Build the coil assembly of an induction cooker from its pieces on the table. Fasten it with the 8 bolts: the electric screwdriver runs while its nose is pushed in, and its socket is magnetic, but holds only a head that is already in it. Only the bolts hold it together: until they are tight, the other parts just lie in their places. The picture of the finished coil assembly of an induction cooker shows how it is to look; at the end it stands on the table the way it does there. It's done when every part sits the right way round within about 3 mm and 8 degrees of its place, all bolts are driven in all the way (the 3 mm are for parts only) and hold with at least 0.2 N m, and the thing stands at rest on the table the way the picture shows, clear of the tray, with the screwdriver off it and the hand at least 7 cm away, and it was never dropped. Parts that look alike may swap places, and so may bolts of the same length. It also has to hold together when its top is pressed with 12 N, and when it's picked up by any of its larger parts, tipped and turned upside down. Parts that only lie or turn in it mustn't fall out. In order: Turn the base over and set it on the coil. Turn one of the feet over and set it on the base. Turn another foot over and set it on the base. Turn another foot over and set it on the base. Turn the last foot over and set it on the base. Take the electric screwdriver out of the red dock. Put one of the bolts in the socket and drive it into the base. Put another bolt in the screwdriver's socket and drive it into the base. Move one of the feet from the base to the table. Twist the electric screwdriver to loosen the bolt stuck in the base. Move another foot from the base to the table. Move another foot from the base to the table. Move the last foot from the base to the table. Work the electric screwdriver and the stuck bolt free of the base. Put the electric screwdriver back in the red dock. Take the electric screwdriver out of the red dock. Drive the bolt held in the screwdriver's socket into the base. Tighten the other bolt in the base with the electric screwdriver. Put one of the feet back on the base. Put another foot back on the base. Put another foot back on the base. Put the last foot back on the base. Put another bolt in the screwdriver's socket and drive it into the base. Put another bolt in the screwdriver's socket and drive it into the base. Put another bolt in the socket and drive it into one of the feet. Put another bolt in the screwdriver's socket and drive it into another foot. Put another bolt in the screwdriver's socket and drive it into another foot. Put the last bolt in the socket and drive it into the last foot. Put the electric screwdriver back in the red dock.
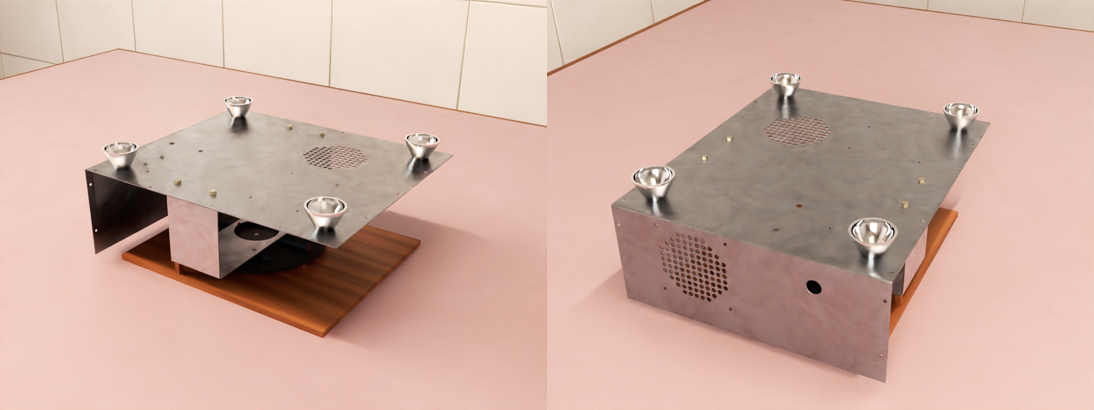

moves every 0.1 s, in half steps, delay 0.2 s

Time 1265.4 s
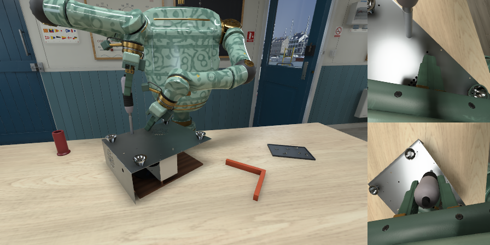C521 R453530395479597487472506596031e393463409 L465564400443580517529500596000e560515426

hold
hold
hold
hold
hold
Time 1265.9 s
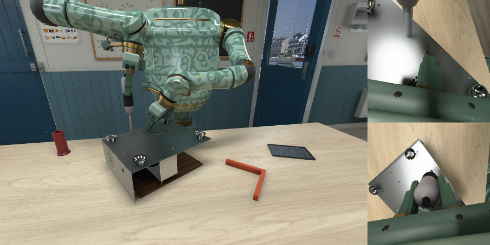C521 R453530395479597487472506596031e393463409 L465564400443580517529500596000e560515426

hold
hold
hold
hold
hold
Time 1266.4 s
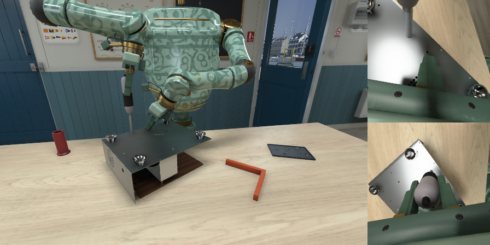C521 R453530395479597487472506596031e393463409 L465564400443580517529500596000e560515426

R500498500502500499500
R499498498503500501500
R500498496505500501500
hold
R500498500504500502500
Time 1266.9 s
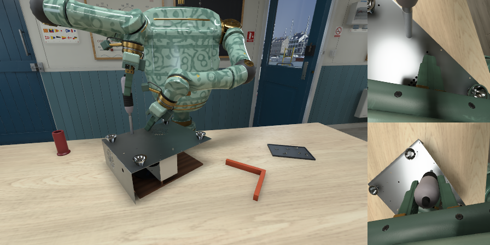C521 R453530394479597489472504596031e393463409 L465564400443581517529500596000e560515426

R500498500
hold
hold
hold
hold
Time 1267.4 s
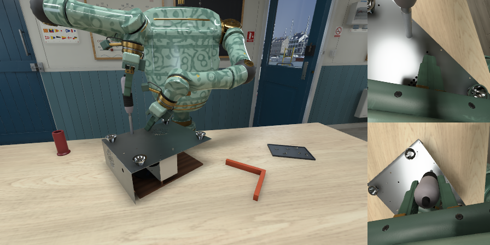C521 R453530394479597490472504596031e394463409 L465564400443581517529500596000e560515426

hold
hold
hold
hold
hold
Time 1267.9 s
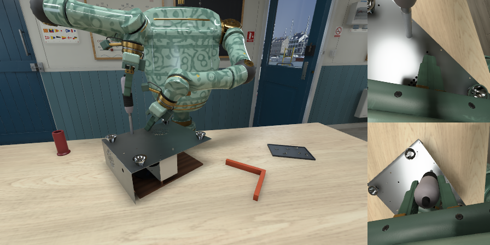C521 R453530394479597490472504596031e394463409 L465564400443581517529500596000e560515426

R499498498505500501500
R500498496
R500500496507500503500
R500500496507500503500
R500500496507500503500
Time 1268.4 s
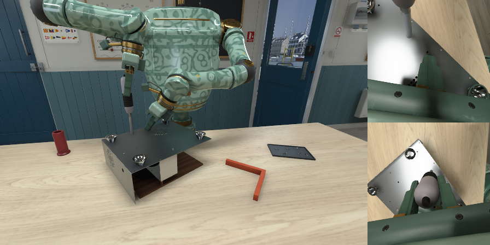C521 R453530393479597491472502596031e394463409 L465564400443581517529500596000e560515426

R500500496508500502500
hold
hold
hold
hold
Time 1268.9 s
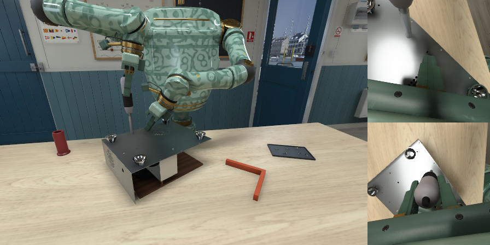C521 R453530393478597492472501596031e394463408 L465564400443581517529500596000e560515426

hold
hold
hold
hold
hold
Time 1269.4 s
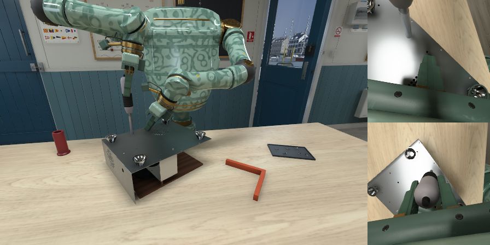C521 R453530393478597493472501596031e395463408 L465564400443581517529500596000e560515426

hold
hold
R500502496 L499518503
R501506495508500502500
R502508492
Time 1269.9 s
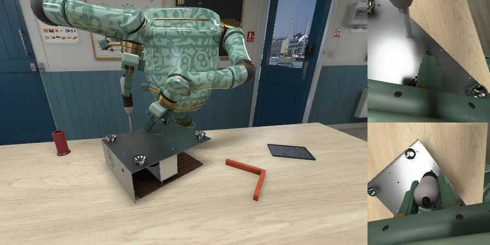C521 R453530393478597493472501596031e395463408 L465564400443581517529500596000e560515426

R502508492508500502500
R502508492
R502510492508500502500 L499520503
R502510492
hold
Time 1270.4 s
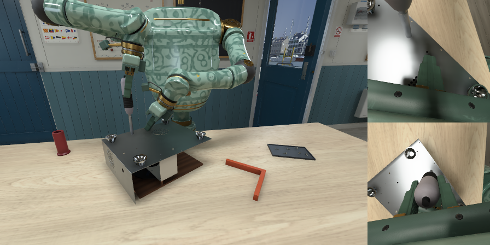C521 R453531392477597494471499596031e396463407 L465564400443580517529501596000e560515426

R500508493
hold
hold
hold
hold
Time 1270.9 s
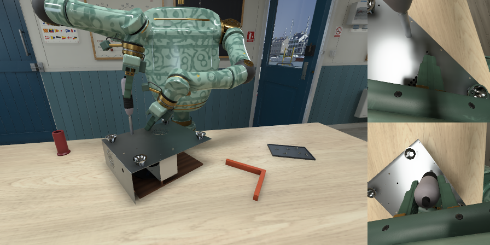C521 R453531392477597494472499596031e396463407 L465564400443580517529501596000e560515426

hold
hold
hold
R502508492509500499500
R502510492
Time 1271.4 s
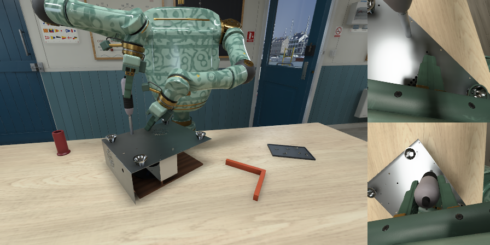C521 R453531392476597494472499596031e396463407 L465564400443580517529501596000e560515426

R504510491510500501500
R504510488
R503512489512498500500
R502512487513498502500
hold
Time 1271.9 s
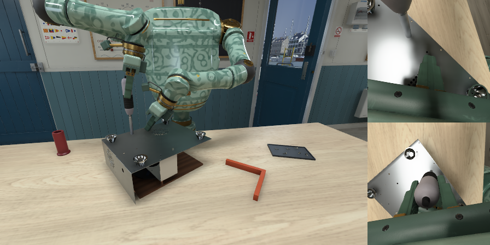C521 R454531392476597495473498596031e397463407 L465564400443581516529501596000e560515426

R503512489
hold
hold
hold
hold
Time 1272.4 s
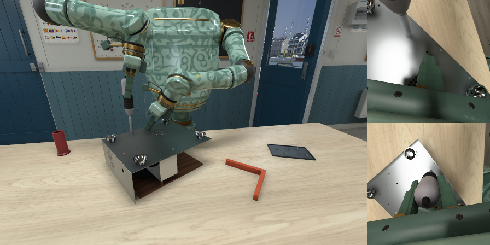C521 R454531392476597496473497596031e398463406 L465564400443581516529501596000e560515426

hold
hold
hold
hold
hold
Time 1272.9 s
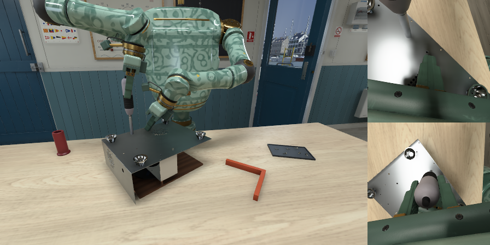C521 R454531392476597496473497596031e398463406 L465564400443581516529501596000e560515426

hold
hold
hold
hold
L499520503
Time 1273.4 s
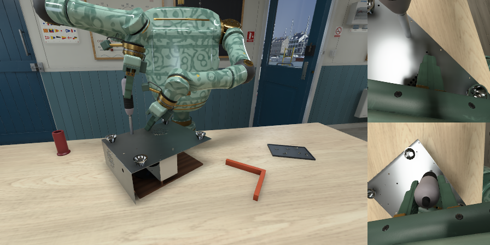C521 R454531392475597496473497596031e398463406 L465564400443581516529501596000e560515426

hold
hold
hold
hold
hold
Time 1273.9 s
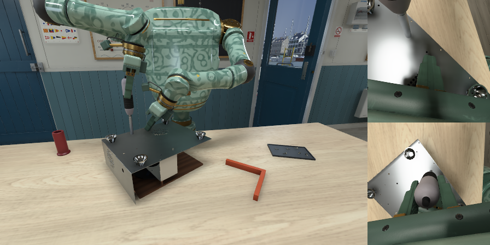C521 R454531392475597496473497596031e398463406 L465564400443581516529501596000e560515426

hold
hold
hold
hold
hold
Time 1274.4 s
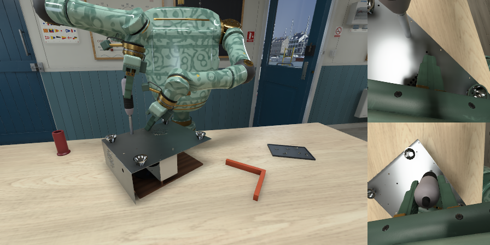C521 R454531392476597496473497596031e398463406 L465564400443581516529501596000e560515426

hold
hold
hold
hold
hold
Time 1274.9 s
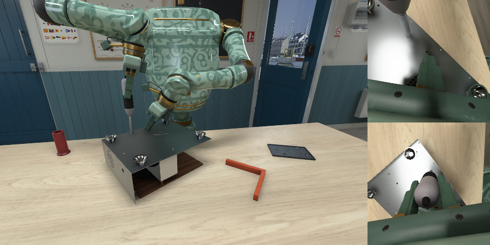C521 R454531392476597496473497596031e398463406 L465564400443581516529501596000e560515426

R502512487
R502514487510500501500
hold
hold
R501514486508498502500
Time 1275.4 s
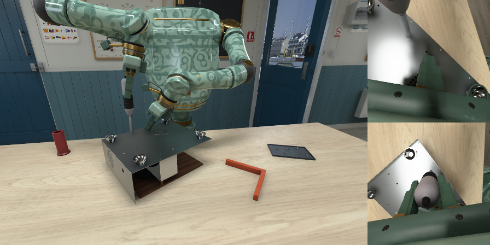C521 R454531392475597496473497596031e398463406 L465564400443581516529501596000e560515426

hold
hold
hold
hold
hold
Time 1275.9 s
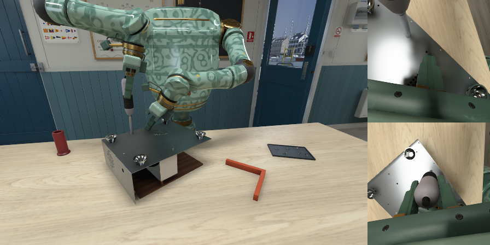C521 R454531392476597496473497596031e398463406 L465564400443581516529501596000e560515426

hold
hold
hold
hold
hold
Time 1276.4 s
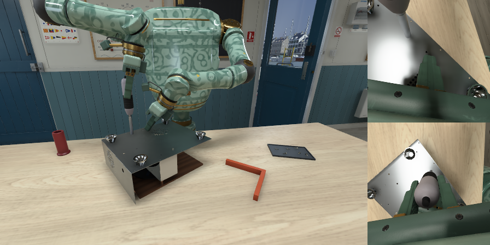C521 R454531392476597496473497596031e398463406 L465564400443581516529501596000e560515426

hold
hold
R502516485
L498520504
hold
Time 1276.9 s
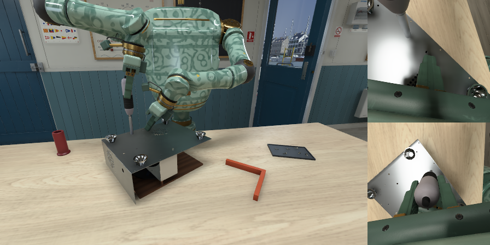C521 R454531392475597496473497596031e398463406 L465564400443581516529501596000e560515426

R501516483
hold
L497522502
R501516483
hold
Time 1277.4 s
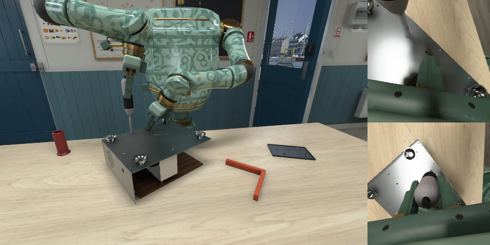C521 R454531392475597496473497596031e398463406 L465564400443581516529501596000e560515426

hold
hold
hold
hold
hold
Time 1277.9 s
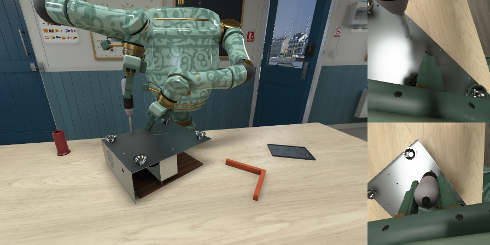C521 R454531391475597496473497596031e398463406 L465564400443581516529501596000e560515426

hold
hold
hold
hold
hold
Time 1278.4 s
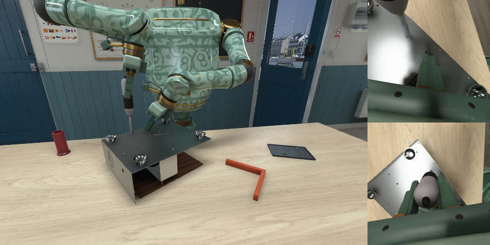C521 R454531391475597496473497596031e398463406 L465564401443581516529501596000e560515426

hold
hold
R500516481
hold
R502516480
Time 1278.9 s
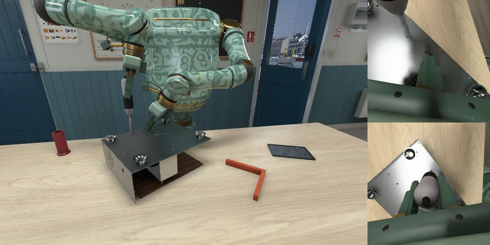C521 R454531391475597496473497596031e398463406 L465564401443581516529501596000e560515426

hold
R502516480
hold
hold
hold
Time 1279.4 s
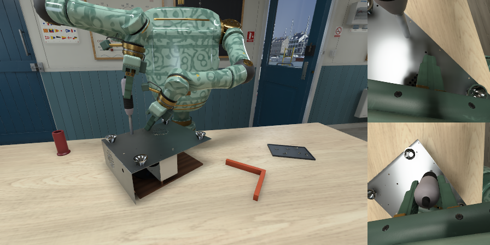C521 R454531391475597496473497596031e398463406 L465564401443581516529501596000e560515426

hold
hold
hold
R502516480
hold
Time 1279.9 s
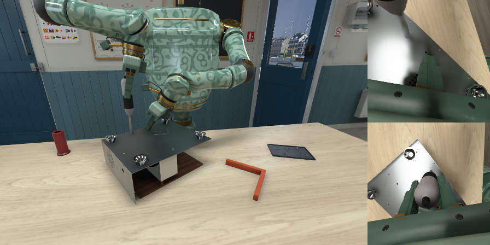C521 R454531391475597497473497596031e398463406 L465564401443581516529501596000e560515426

hold
hold
R502516480508498502500
R504516479
R504516479 L498524501
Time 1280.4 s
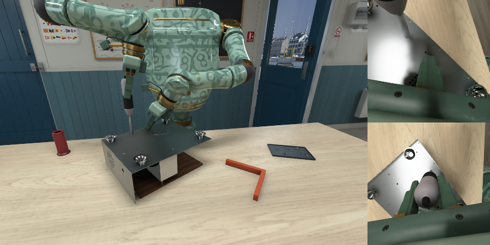C521 R454531391475597497473496596031e398463406 L465564401443581516529501596000e560515426

R503516477508498502500
hold
R503516477508498502500
hold
hold
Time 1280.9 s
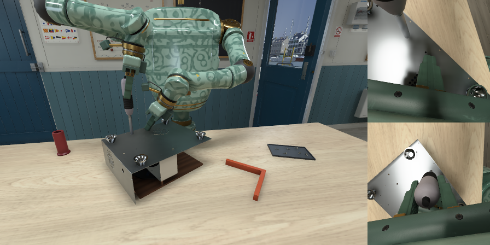C521 R454531391475597497473496596031e398463406 L465564401443581516529501596000e560515426

hold
hold
hold
hold
hold
